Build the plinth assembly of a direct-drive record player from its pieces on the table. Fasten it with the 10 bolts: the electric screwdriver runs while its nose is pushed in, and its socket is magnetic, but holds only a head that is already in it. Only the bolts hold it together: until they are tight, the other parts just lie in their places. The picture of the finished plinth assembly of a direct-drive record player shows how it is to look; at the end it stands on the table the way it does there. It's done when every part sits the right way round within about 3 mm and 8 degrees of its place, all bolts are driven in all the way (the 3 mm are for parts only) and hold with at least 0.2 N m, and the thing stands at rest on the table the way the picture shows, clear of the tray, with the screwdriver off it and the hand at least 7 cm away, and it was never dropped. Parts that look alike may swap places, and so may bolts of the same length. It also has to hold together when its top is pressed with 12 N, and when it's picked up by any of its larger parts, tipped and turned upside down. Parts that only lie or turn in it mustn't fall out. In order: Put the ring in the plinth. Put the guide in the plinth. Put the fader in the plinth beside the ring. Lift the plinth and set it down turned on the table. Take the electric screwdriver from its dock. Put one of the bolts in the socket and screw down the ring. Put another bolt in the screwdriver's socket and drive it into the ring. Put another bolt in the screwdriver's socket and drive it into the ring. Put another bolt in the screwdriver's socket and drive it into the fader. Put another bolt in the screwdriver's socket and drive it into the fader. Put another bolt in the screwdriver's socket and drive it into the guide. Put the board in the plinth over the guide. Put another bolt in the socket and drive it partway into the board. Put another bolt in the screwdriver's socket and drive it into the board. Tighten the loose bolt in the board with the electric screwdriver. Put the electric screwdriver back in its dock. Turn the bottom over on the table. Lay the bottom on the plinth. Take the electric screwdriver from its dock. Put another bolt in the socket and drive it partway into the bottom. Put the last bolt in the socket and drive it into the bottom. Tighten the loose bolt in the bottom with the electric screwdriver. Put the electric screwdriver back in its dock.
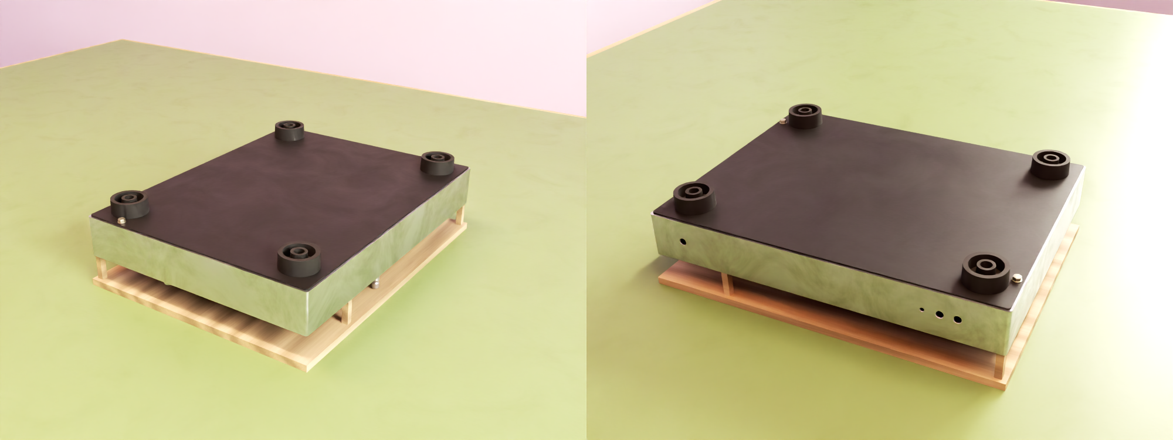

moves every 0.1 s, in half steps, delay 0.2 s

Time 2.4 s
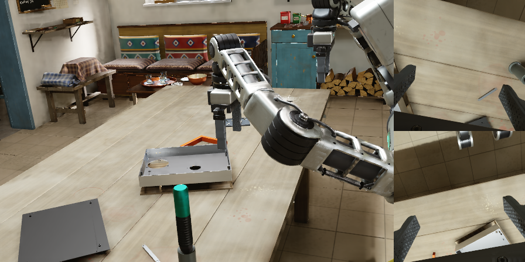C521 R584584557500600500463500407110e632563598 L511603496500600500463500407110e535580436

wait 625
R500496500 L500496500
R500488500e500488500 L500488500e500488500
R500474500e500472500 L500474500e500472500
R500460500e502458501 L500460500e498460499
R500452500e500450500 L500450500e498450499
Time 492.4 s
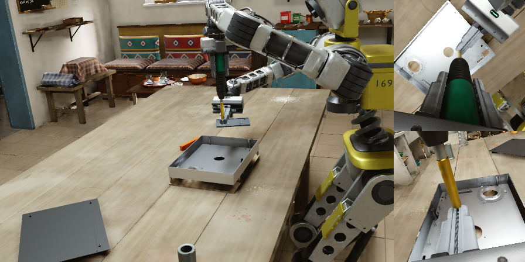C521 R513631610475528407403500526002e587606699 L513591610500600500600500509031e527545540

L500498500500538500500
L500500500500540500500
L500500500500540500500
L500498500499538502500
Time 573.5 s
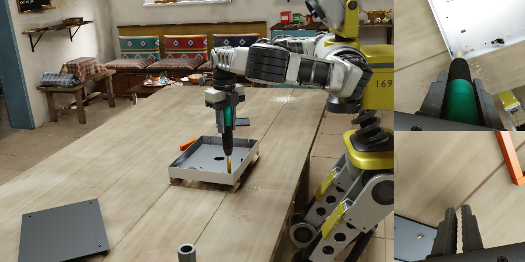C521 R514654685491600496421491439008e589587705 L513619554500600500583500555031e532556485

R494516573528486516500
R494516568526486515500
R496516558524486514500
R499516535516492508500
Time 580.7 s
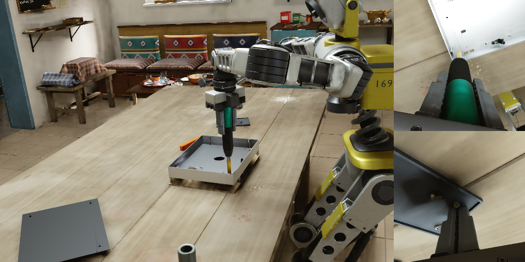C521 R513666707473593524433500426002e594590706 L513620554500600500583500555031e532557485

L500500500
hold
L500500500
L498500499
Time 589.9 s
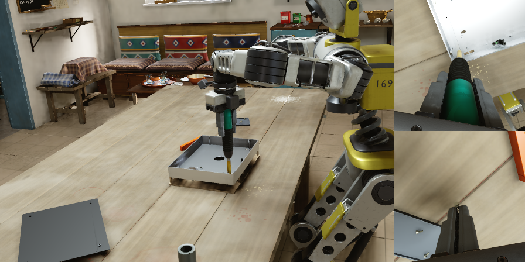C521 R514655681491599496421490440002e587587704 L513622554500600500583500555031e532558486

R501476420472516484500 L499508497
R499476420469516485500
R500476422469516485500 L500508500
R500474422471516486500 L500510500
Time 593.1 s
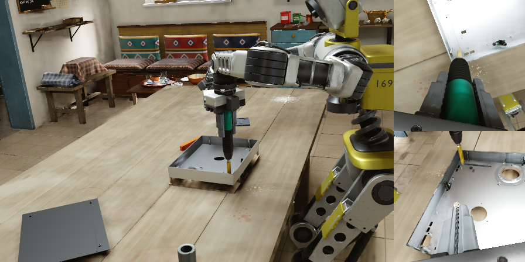C521 R514631611507557418400502493002e571598694 L513623554500600500583500556031e532558485

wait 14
L500506500500498500500
L500502500500494500500
L500496500500494500500
L500492500500496500500
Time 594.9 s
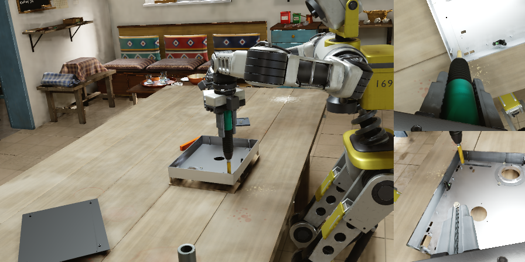C521 R514631611507557418400502493002e571598694 L513623554500600500583500556031e532558485

L500486500
L500478500e504484500
L500478500
hold
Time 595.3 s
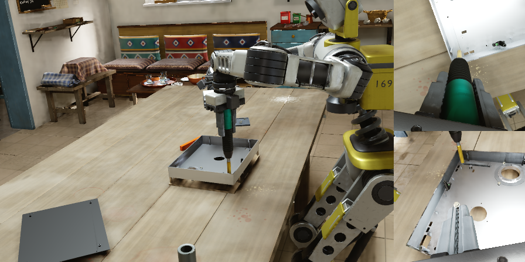C521 R513631611507557418400502493002e571598694 L513621554500600500581500558031e532558485

hold
hold
hold
hold
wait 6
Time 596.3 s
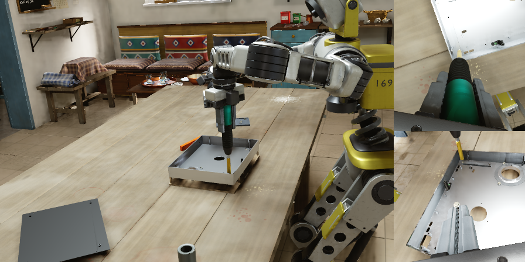C521 R513631611507557418400502493002e571598694 L513619554500600500581500558031e532556485

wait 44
L500494500
L500480500
L501462503
L501444516
L500434531
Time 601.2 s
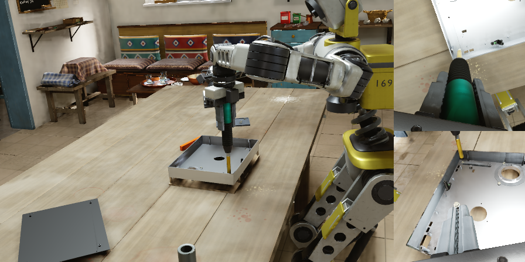C521 R513631611507557418400502493002e571598694 L513616554500600500581500558031e533555485

R500500500 L502436552
L503442568
L504446575e486462571
L504448580
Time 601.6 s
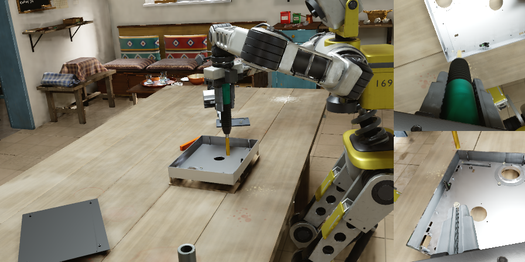C521 R513631611507557418400502493002e571598694 L514602565500600500581500558031e531548495

L501452580
L498456583
L497462585
L499466586
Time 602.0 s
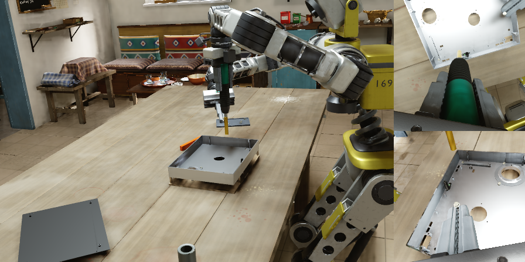C521 R513631611507557418400502493002e571598694 L514592580500600499581500558031e529542508

L500474589
L498480588
L499488575
L500494555
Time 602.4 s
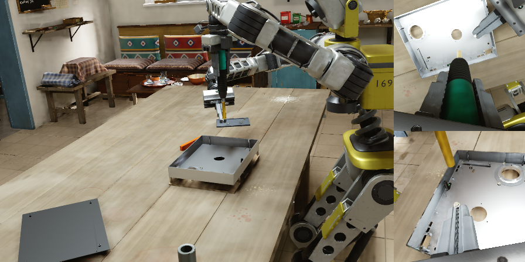C521 R513631611507557418400502493002e571598694 L514586602500600499581500558031e529539532

L500504533
L499514515e503502512
L499516502
L500512500
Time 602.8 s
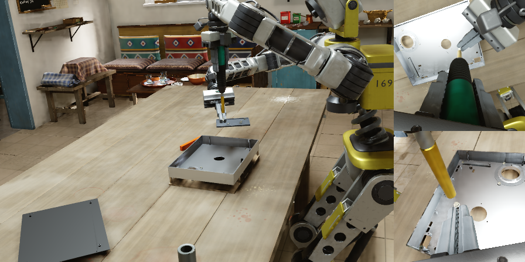C521 R513631611507557418400502493002e571598694 L514586610500600500581500558031e530540540

L500506500
R500498500
hold
hold
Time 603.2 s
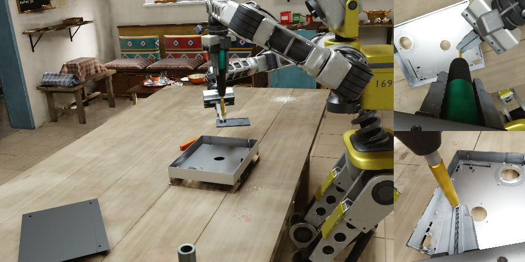C521 R513631611507557418400502493002e571598694 L514589610500600500581500558031e530540540

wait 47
L501500498
L499502497
L498504499
L500504500
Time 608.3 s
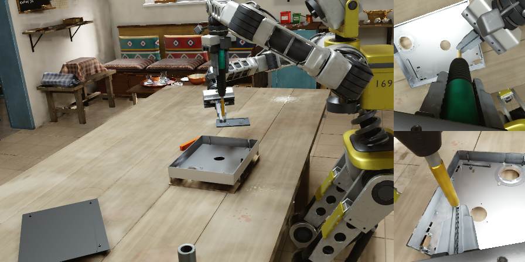C521 R513631611507557418400502493002e571598694 L514589610500600500581500558031e529541540

L502504501
hold
L502502501500510500500
L502502501500524500500
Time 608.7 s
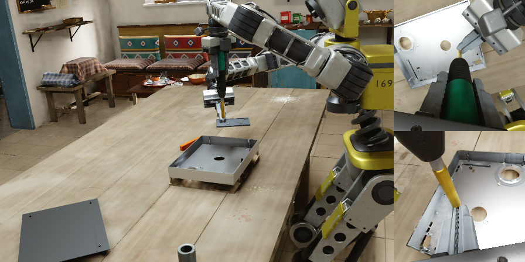C521 R513631611507557418400502493002e571598694 L513590610500600500581500558031e529541540

L500502500500536500500
L501500498501538498500
L501498498501538498500
L500498500500540500500
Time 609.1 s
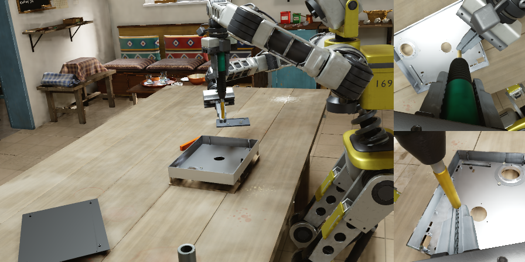C521 R513631611507557418400502493002e571598694 L514591610499600500591501541031e528542540

L502500501500540500500
L502498501501538498500
L500498500501538498500
L500498500501538498500
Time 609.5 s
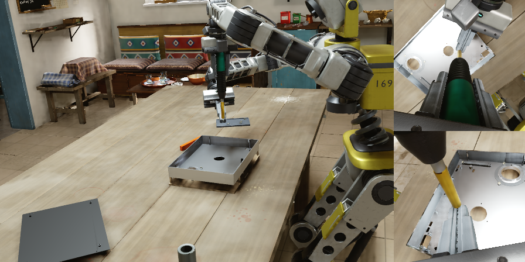C521 R513631611507557418400502493001e571598694 L514590610499600500599501513031e527544540

L503500499500538500500
L503498499500538500500
L501498498501538498500
L500498500501538498500
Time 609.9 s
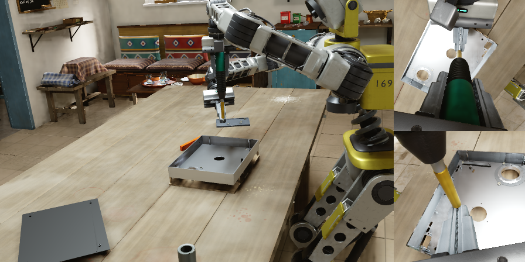C521 R514631611507557418400502493000e571598694 L514590610499600500599501484031e527546540

L500500500501538498500
L502500501500538500500
L502498501500538500500
L502498501500538500500
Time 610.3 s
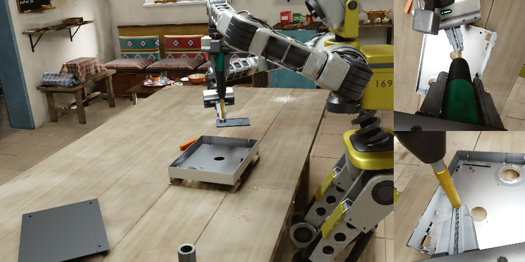C521 R513631611507557418400502493001e571598694 L513590610500600500590500456031e526547539

L502500501500538500500
L501500498501538498500e498502499
L501500498501530498500
R500498500
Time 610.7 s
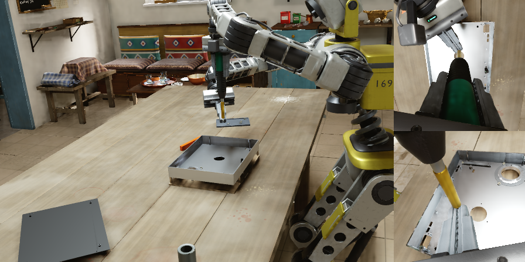C521 R513631611507557418400502493001e571598694 L514590610499600500576501435031e525548540

L502500501498504499500
hold
hold
hold
